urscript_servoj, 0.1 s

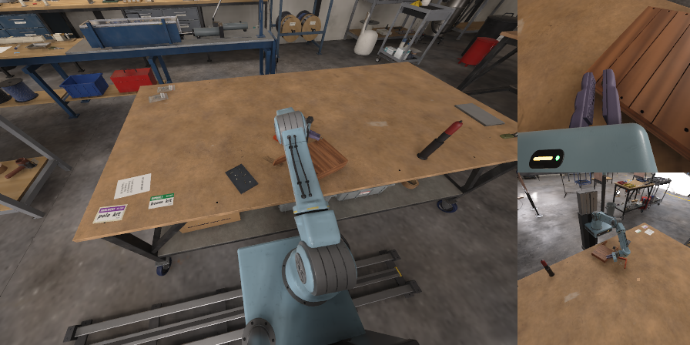R joints 2 71 -14 60 -90 109 -84, 627 -261 77, -48 -84 -25, -87 50 0, 11. Torso joints 455. Base. Camera 13 170 675, 60 -12 -79, -20 -98 0
servoj([0.0412, 1.2404, -0.2377, 1.0509, -1.5670, 1.9040, -1.4654])
rq_move(216)
set_torso([0.455])
set_base([0.000, 0.000, 0.0000])

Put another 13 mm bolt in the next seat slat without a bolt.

servoj([0.0377, 1.2408, -0.2519, 1.0163, -1.5661, 1.9217, -1.5085])
